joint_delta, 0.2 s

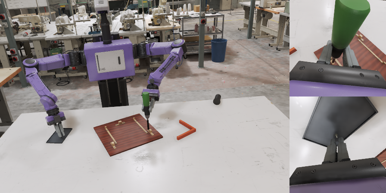R joints 105 69 55 99 -73 -57 17, 551 -350 788, 31 16 -94, -46 89 0, 8. L joints 107 53 58 108 27 25 64, 639 143 909, 76 -43 -49, -50 -87 0, 31. Torso joints 670. Base. Camera 1825 -63 1562, -89 15 -43, 20 98 -7

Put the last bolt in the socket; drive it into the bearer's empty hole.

R495491494496485512529501 L479500510495478499511469 B500500500
